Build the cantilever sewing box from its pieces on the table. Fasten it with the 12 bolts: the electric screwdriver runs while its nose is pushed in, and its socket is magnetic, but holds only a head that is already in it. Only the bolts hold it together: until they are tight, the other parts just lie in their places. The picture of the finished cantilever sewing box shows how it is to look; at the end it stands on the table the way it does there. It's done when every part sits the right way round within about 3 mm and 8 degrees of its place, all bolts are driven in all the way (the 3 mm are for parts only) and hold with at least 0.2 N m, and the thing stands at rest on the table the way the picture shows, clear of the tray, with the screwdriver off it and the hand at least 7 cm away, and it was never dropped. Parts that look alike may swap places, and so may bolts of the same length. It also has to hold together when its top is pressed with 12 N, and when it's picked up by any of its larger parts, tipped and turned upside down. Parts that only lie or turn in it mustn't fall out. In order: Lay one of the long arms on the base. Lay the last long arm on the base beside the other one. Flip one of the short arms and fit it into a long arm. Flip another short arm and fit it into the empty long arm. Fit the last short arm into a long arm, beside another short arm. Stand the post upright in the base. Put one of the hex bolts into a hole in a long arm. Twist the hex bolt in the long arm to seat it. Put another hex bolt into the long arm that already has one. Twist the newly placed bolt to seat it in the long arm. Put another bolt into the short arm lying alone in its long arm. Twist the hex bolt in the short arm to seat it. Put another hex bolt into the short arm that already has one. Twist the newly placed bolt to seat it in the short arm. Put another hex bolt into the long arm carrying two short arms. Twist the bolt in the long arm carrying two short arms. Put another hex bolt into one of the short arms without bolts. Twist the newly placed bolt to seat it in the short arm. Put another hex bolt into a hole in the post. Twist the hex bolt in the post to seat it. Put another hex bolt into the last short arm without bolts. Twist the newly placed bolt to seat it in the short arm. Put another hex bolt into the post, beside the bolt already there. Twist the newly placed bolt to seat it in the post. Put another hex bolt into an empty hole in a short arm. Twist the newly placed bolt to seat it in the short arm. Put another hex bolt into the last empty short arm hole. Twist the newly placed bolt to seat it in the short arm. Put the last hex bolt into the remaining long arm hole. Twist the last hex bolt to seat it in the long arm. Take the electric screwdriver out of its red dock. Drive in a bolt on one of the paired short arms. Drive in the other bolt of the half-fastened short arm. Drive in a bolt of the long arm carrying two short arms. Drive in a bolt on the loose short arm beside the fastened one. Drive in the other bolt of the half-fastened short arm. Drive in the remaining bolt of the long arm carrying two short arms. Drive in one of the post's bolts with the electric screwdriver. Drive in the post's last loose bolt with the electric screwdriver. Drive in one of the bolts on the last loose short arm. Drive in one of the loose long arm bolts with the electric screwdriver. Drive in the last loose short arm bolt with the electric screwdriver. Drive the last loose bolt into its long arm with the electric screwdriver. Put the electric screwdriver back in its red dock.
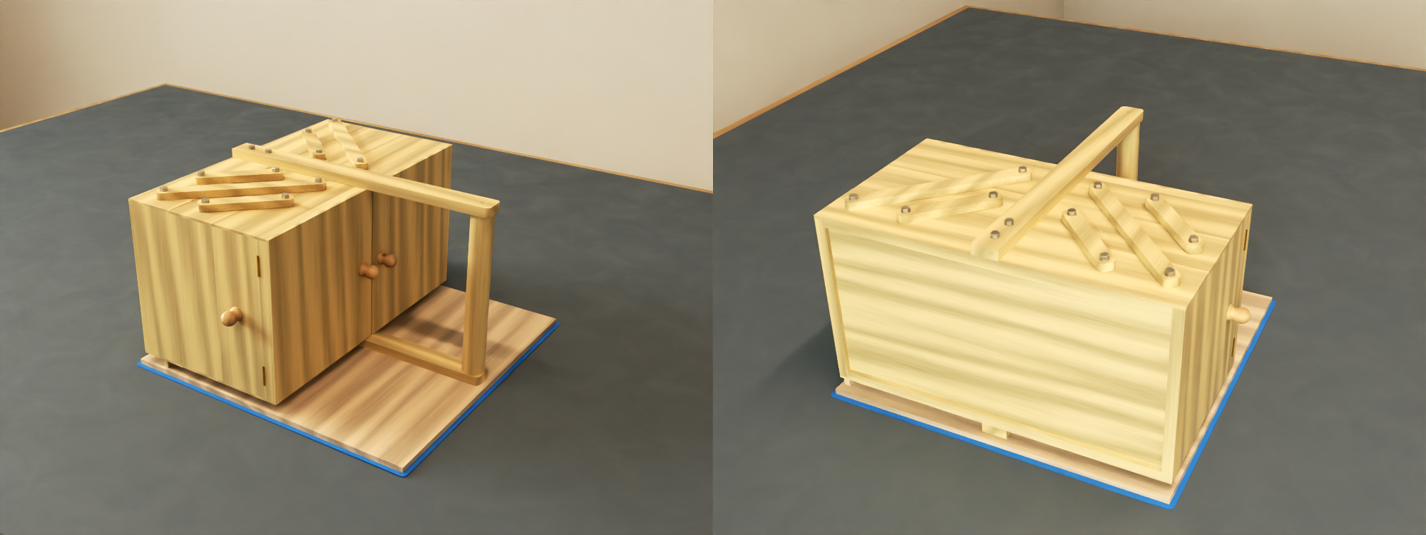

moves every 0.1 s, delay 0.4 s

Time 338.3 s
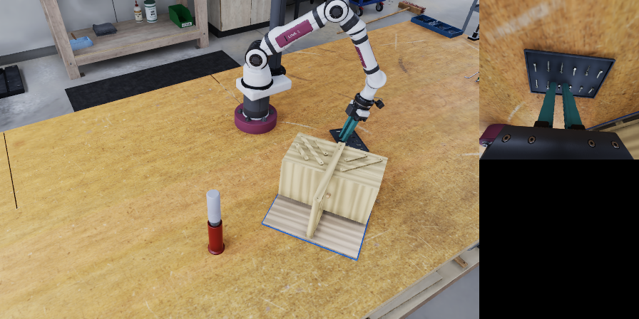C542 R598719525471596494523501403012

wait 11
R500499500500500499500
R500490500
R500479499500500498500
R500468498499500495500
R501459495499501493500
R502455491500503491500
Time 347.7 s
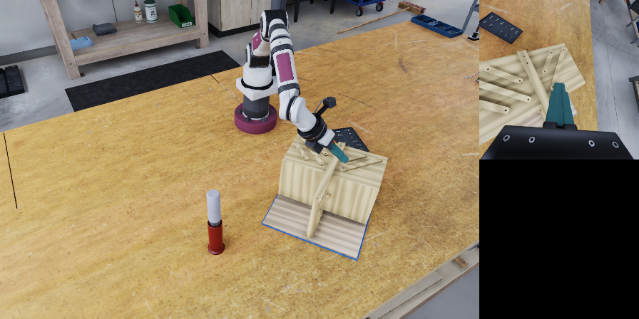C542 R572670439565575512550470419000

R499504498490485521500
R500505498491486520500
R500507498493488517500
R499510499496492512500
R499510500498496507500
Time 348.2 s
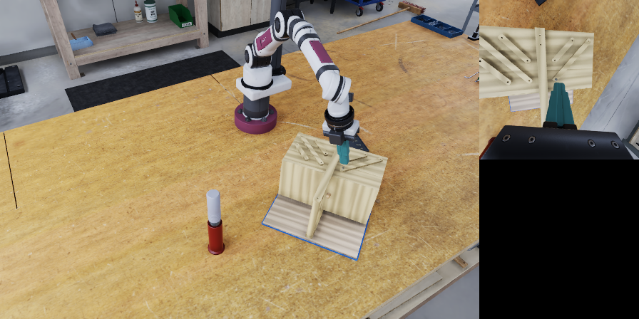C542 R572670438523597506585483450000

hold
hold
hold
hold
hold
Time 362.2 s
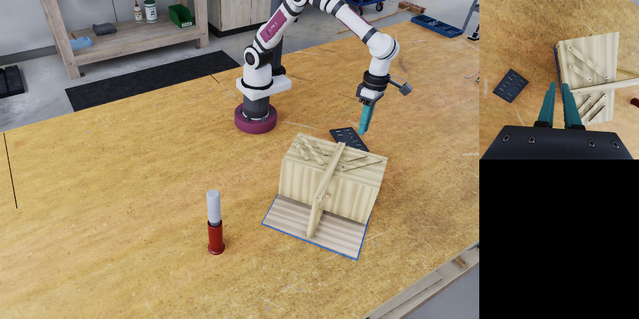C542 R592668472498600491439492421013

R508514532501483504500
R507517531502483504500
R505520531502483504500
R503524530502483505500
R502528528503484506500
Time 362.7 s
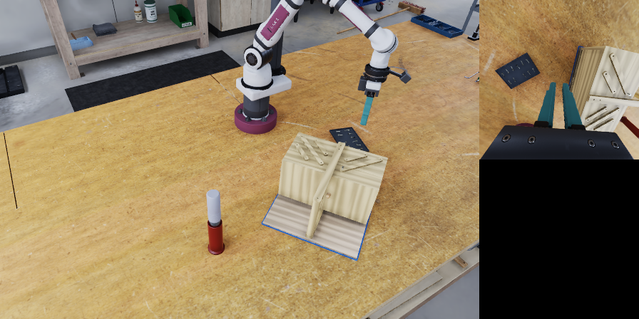C542 R597673490496599489469489406013

R502534526504484507500
R501540524504486508500
R500545520504489509500
R500546516505492509500
R501543510504496507500
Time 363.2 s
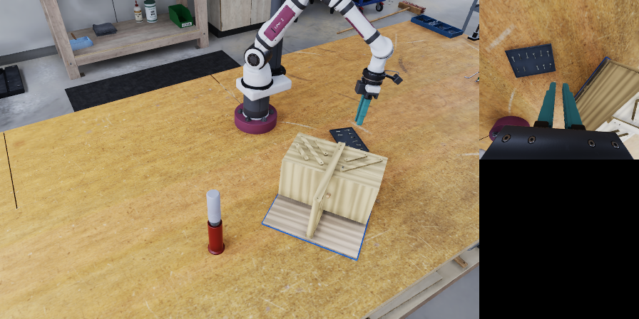C542 R600686506489599490502490401013

R501537504503498505500
R500527501502499503500
R500518500501500501500
hold
R500502499
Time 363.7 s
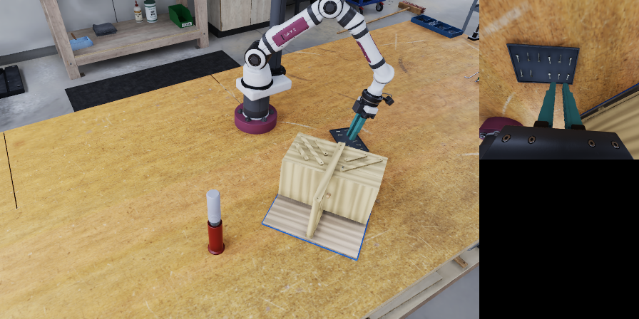C542 R600708514475596494519498402013

hold
R500500500
hold
hold
hold
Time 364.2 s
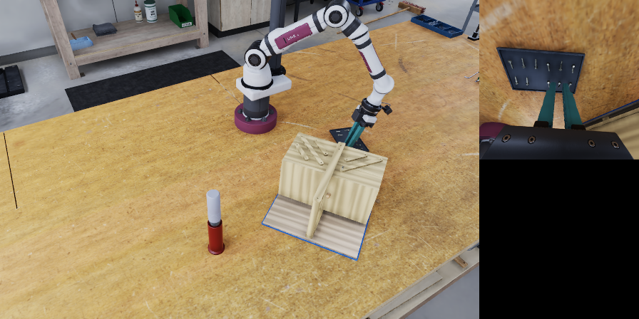C542 R600717514472596495520501402013

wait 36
R500501500
R501503500
R501505500
R500505500
R500504500
hold
hold
R500501500500500500487
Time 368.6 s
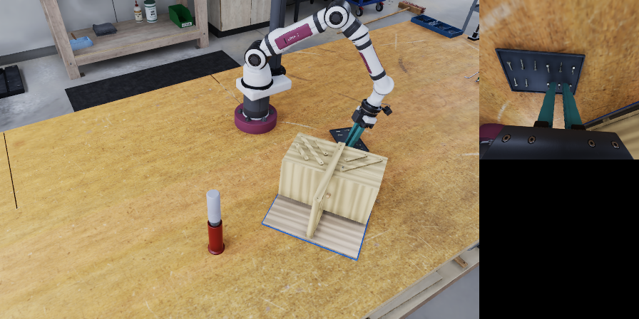C542 R600718514472596495520501402013

hold
hold
hold
hold
hold
hold
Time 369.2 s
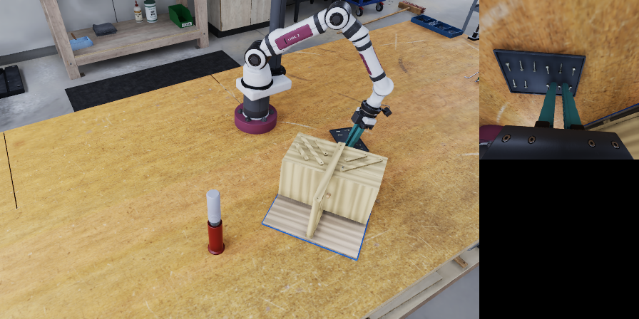C542 R601719514472596495520501402011

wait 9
R500497500
R500487499500500499500
R501478495501501497500
R504472487505504494500
R506470481509505491500
R506473478511505489500
R506476477512504488500
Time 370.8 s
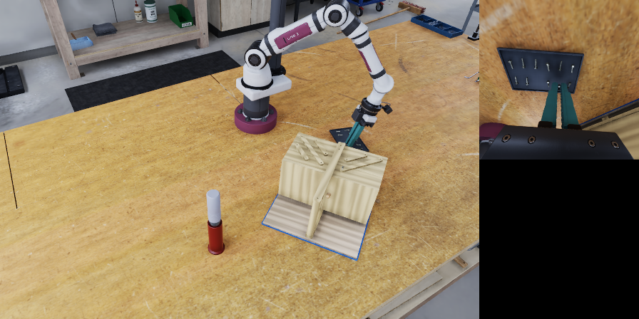C542 R601715514473596495519501402006

R505477476512504487500
R505478476511503486500
R505479475509502485500
R504480475507502484500
R503480475506502483500
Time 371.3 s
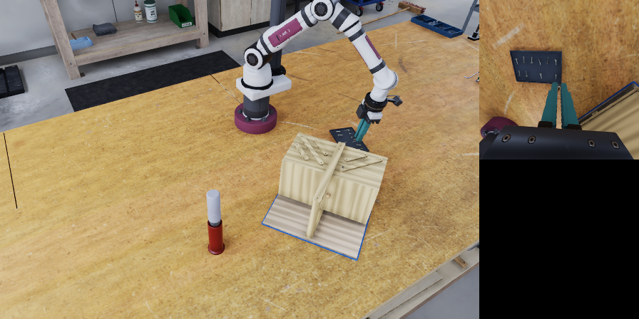C542 R604700503493599516513516402006

R503481475506502483500
R503482474505501483500
R503482475503501482500
R501483475501502482500
R500484475500502482500
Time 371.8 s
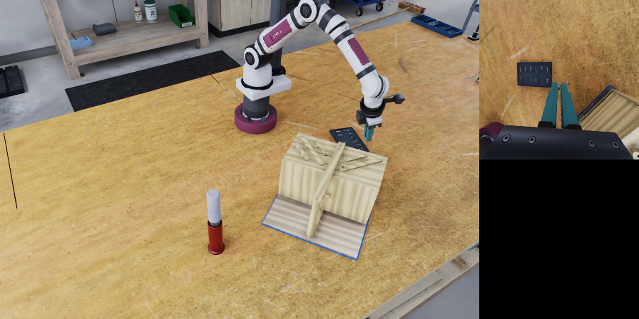C542 R606689489523592531516528405006

R499485475500502482500
R499486475499502482500
R498487475497502482500
R497488476496503482500
R497489477496503482500
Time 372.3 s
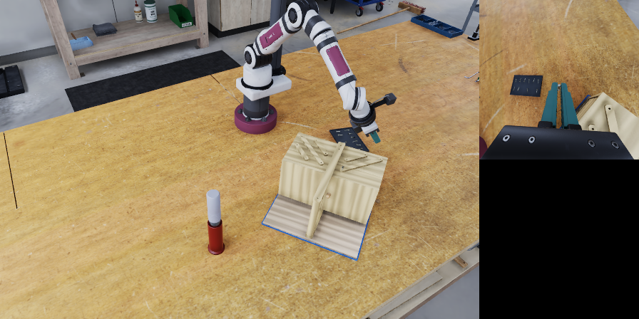C542 R606680475553578534523525406006

R497490478495503483500
R497493478494504484500
R496497479495505486500
R496503482497504490500
R497508488498503494500
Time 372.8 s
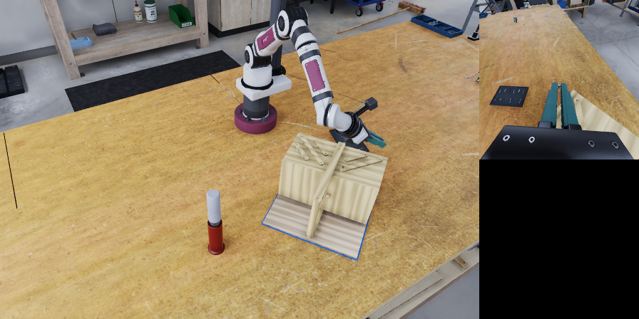C542 R605673461578557527525511404006

R499510494
R500509499
hold
hold
R500500500
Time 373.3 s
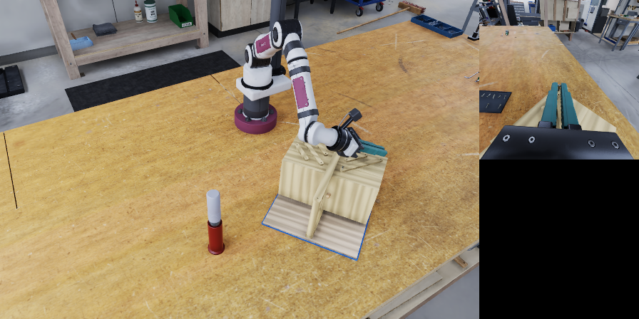C542 R603674452589542518520500402006

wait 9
R499500499501500500500
R498501499502500501500
hold
hold
R500501500
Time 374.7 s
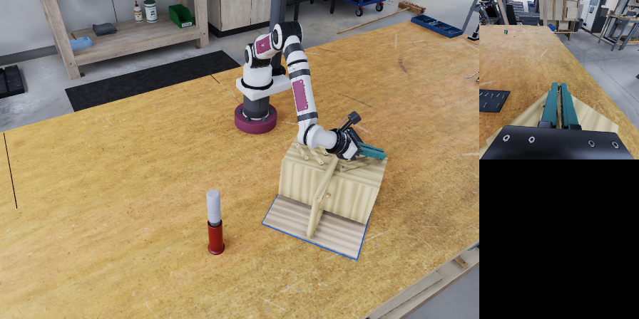C542 R603676452589542518520500402006

hold
R500501500
R500501500
R500502500
hold
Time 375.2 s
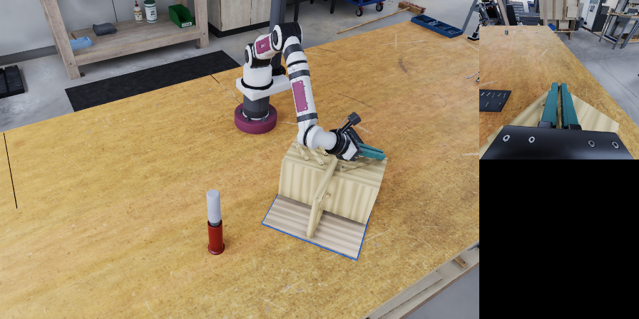C542 R603676452589542519520502402006

R500501500
R500502500
hold
hold
hold
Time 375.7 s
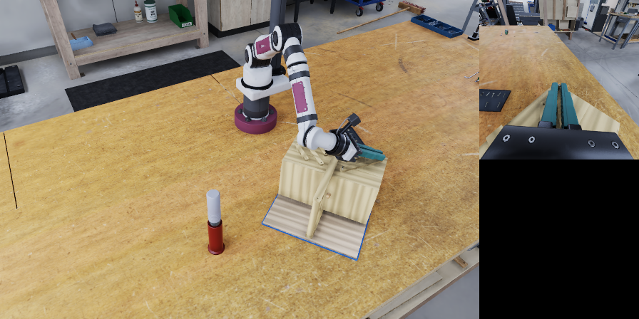C542 R603677452589542519520502402006

hold
hold
hold
hold
hold
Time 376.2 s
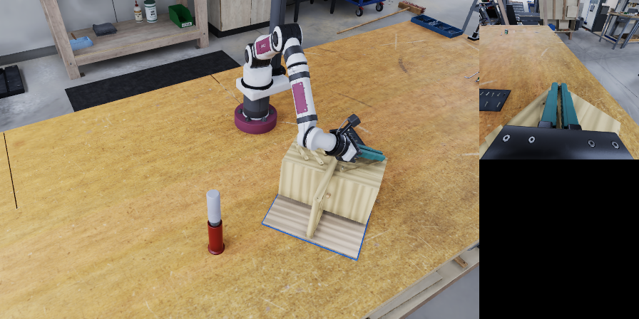C542 R603677452589542519520502402006

R500500500500500500515
R500500500500500500507
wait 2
R500498500
R500489500498499500500
R500483499495496502500
R500486499488489505500
R500491499483483508495
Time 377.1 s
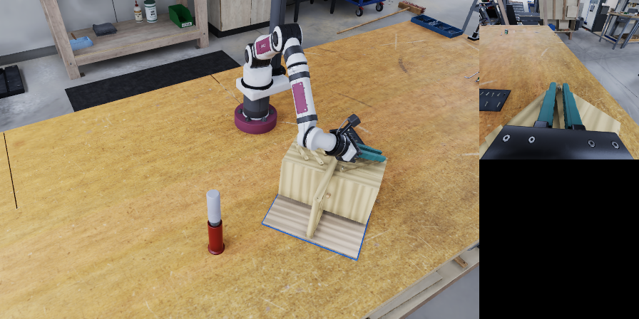C542 R603677452589542519520502402013

R500494499481480511500
R500496498480479513487
R500498498480480514500
R500499498480481514500
R500499498481481515500
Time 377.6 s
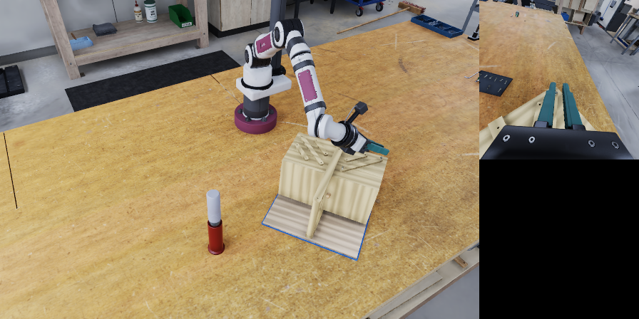C542 R603671451582552524535488407013

R500500498482482516500
R499501498483483517500
R499502498484484517500
R500503498485485518500
R500504498485485518500
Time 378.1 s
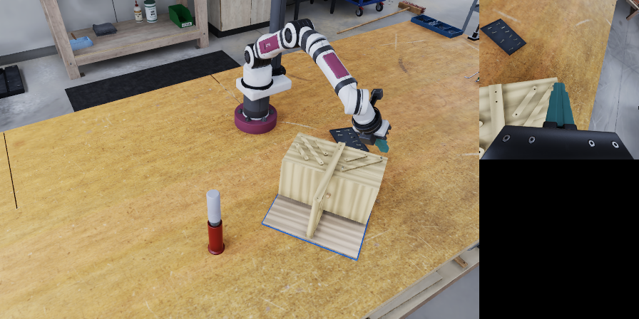C542 R603669450554580525572472436000

R500506498487486517500
R500508498489489516500
R500510499493493512500
R500511500497496507500
R500507499499498503500
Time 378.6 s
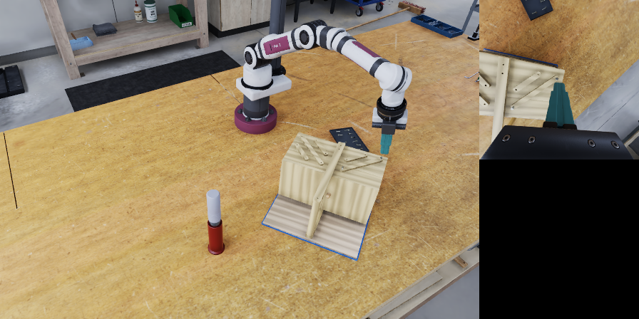C542 R603670449515599507595487472000

R500502500
hold
hold
hold
hold
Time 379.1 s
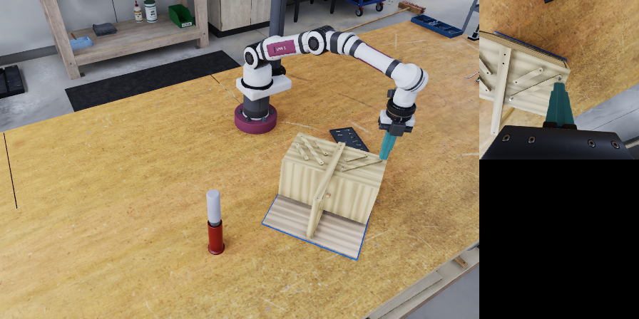C542 R603675449499600499598501483000

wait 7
R501502504
R502504509
R502504508
R500502503
R500502501
R500502500
R500503500
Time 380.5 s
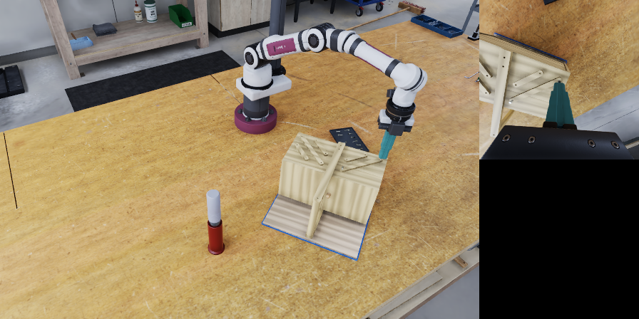C542 R604676451499600499598501483000

R500503500
R500502501
hold
R500502501
R500502501500498500500
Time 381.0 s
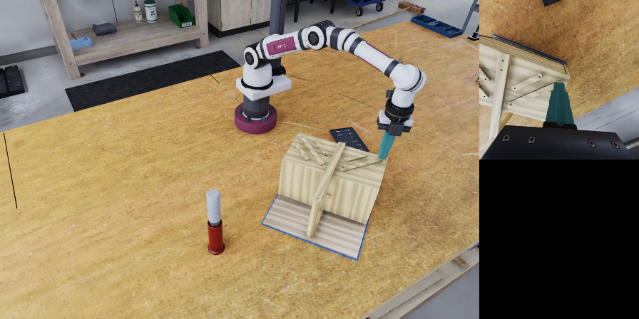C542 R604677451499600499598501483000

R500502501500480500500
R500502500500459500500
R500502500500449501500
R500502500500447501500
R500502501500446500500
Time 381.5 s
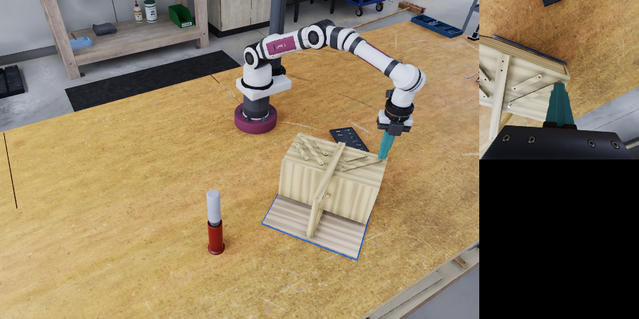C542 R604677452499600499599500484000

R500502500500447500500
R500502500500447500500
R500502500500447500500
R500502500500447501500
R500502500500447501500
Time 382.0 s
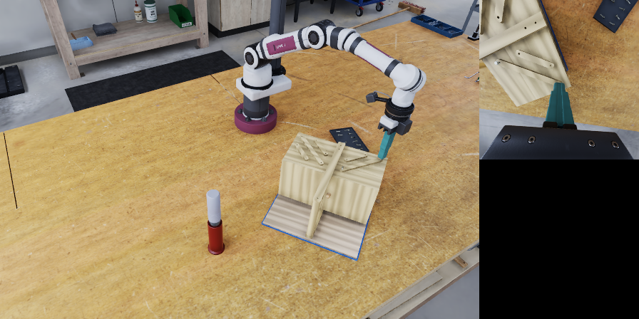C542 R604677452501600498574501567000

R500502500500447500500
R500502500500446500500
R500502500500446500500
R500502500500447500500
R500502500500447500500
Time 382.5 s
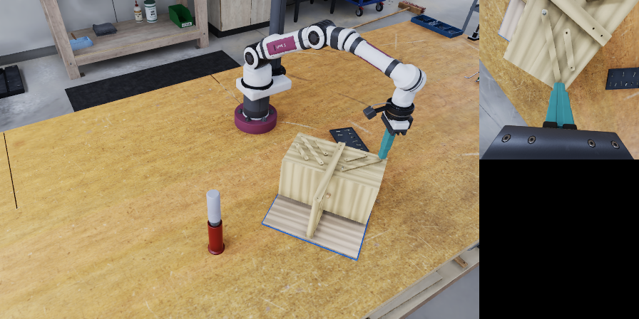C542 R604677453502600500483501599000

R500502500500449500500
R500502499500467500500
R500502499500488500500
R500502500500497500500
hold
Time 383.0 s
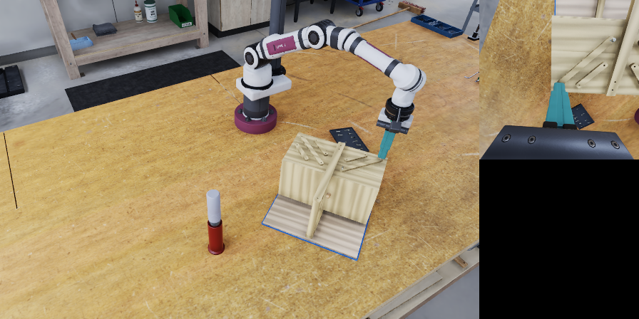C542 R603677453501600501407501538000

hold
R500502500500503500500
R500502500500520500500
R500502500500541500500
R500502500500551500500
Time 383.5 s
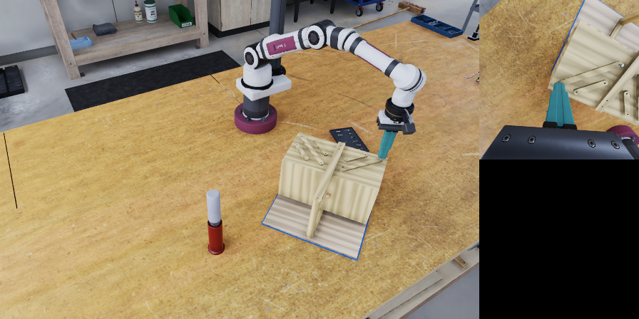C542 R603677453501600502400501509000

R500502499500553500500
R500502499500554500500
R500502500500554500500
R500502500500553500500
R500502500500554500500
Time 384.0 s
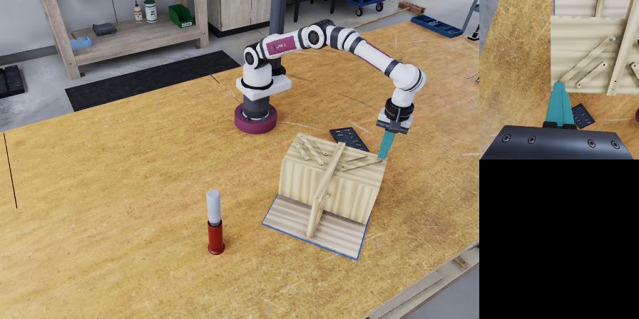C542 R603677453502600501418501557000

R500502500500554500500
R500502500500553500500
R500502500501553500500
R500502501501554500500
R500502501500554500500
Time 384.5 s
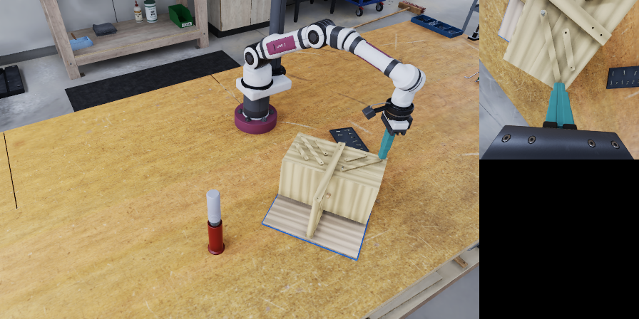C542 R604677453502600499505501600000

R500502500500553500500
R500502500500554500500
R500502500500554500500
R500502500501553500500
R500502500501554499500
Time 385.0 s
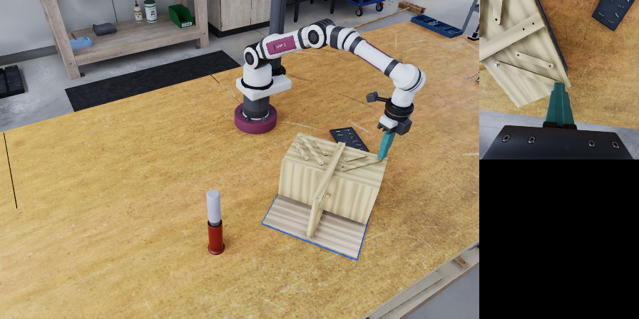C542 R604677452500600498582501557000

R500502500500554500500
R500502500500553500500
R500502500500553500500
R500502500500554500500
R500502500500554500500
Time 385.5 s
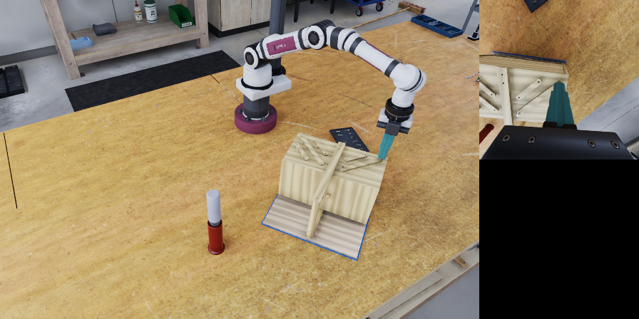C542 R604677452498600499592501460000

R500502500500554500500
R500502500500553500500
R500501500499553500500
R500501500499554500500
R500501500500551500500
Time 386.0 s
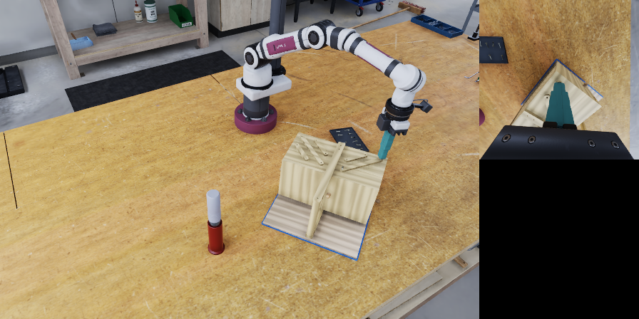C542 R603677452498600501504501400000

R500501500500533500500
R500501499500513500500
hold
hold
hold
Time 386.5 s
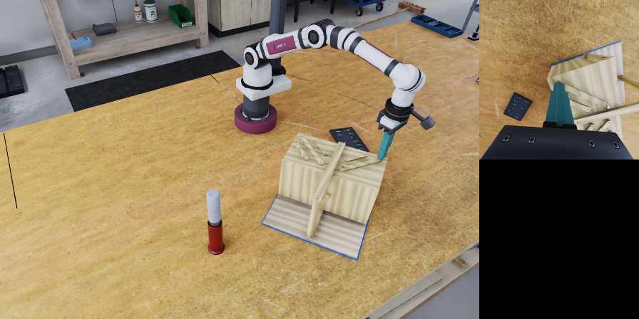C542 R603677453500600502424501435000

R500501500
hold
hold
hold
hold
R501497503500499500500
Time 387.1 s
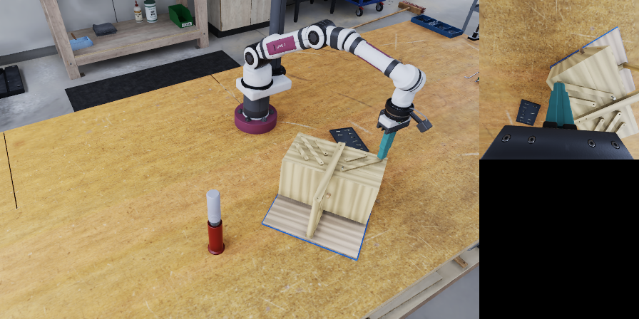C542 R603677453500600502412501452000

R502489508499497500500
R504489516499493501500
R506498525500487503514
R506505530500484504508
R505509531500483504500
R504511532501482504500
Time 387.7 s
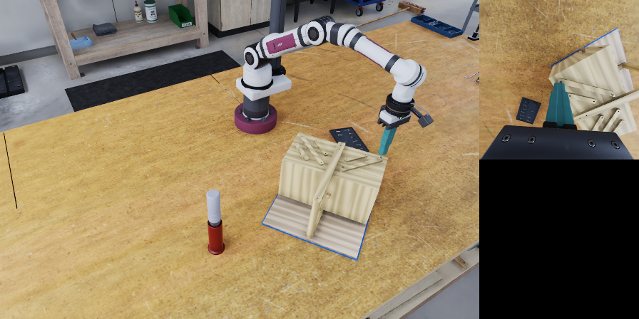C542 R603675454500600501413501450000

R503513532501482504507
R502515532501483504500
R501516533501483504500
R500516533502482504500
R499517533502482504500
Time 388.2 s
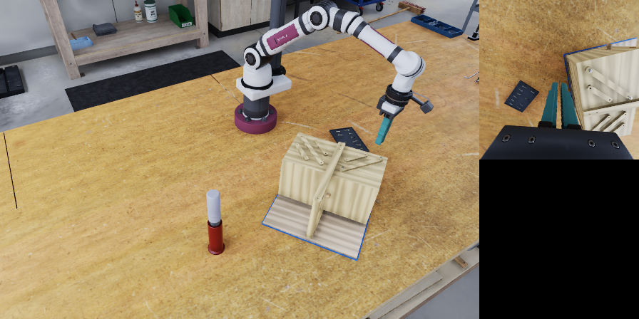C542 R606678472493600499435495424006

R498518531502483504500
R497519530502483504500
R496519530502483504500
R495519530502483504500
R494520529503482504500
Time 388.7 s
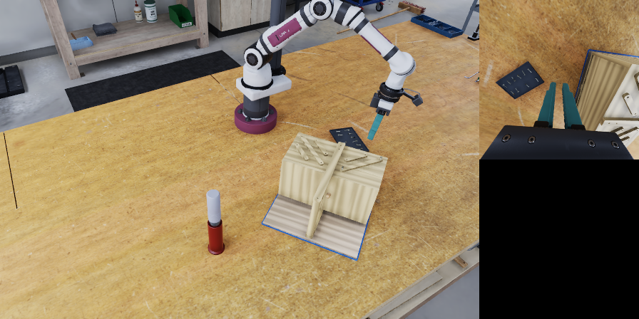C542 R606687488486599497461492408013

R494522528503482504500
R493523527503483504500
R492523526503483503500
R492524524503484504500
R493526522503487505500
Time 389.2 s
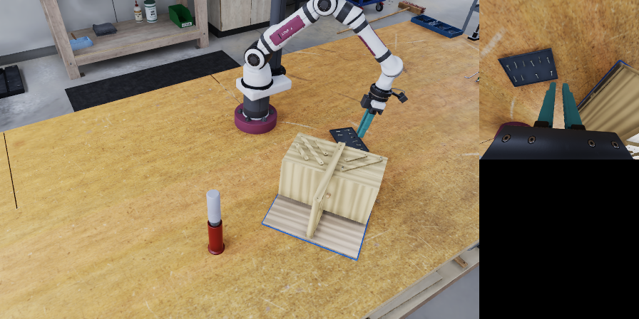C542 R604697504480598494495493400013

R494525516503491504500
R497520508502496502500
R499512503501499501500
R500505500
hold
